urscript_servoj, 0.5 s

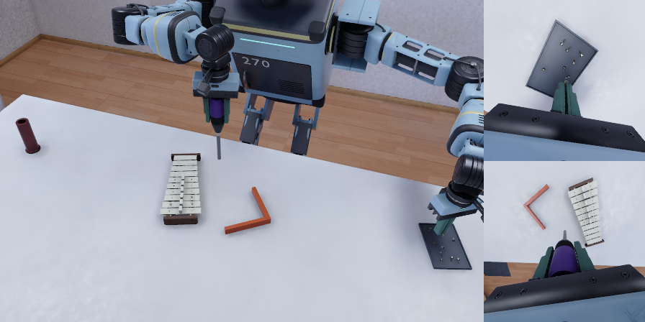R joints 135 18 -86 93 -77 96 -119, 493 -35 268, 4 1 -100, 26 -96 0, 38. L joints 114 75 -97 75 95 -78 -145, 488 579 53, 0 -7 -100, 58 -81 6, 2. Torso joints 370. Base. Camera 1372 341 965, -70 -25 -67, -33 94 0
servoj([2.3571, 0.3111, -1.5081, 1.6167, -1.3451, 1.6769, -2.0828]) # right
rq_move(168) # right
servoj([1.9922, 1.3031, -1.6907, 1.3129, 1.6662, -1.3531, -2.5287]) # left
rq_move(251) # left
set_torso([0.370])
set_base([0.000, 0.000, 0.0000])

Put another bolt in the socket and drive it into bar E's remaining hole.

servoj([2.3658, 0.3100, -1.5029, 1.6141, -1.3401, 1.6835, -2.0826]) # right
rq_move(252) # right
servoj([2.0213, 1.2986, -1.7238, 1.5027, 1.8912, -1.2958, -1.6496]) # left
rq_move(255) # left
set_torso([0.367])
